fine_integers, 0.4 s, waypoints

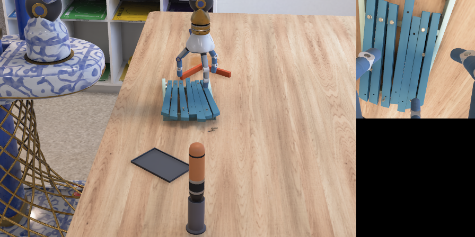R 551 6 95, 0 0 -100, 98 -19 0, 116, tips 0 -66 147, 57 33 147, -57 33 147. Base. Camera 615 -1759 903, -7 87 -48, 100 8 0
55059,577,9523,-24221,-19944,21,11580,0,-6582,14683,5686,3311,14682,-5726,3299,14690,0,0,0

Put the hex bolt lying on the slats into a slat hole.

56349,2079,9323,-25359,-18445,-77,11503,0,-6649,14623,5715,3332,14677,-5661,3300,14655,-3,8,10
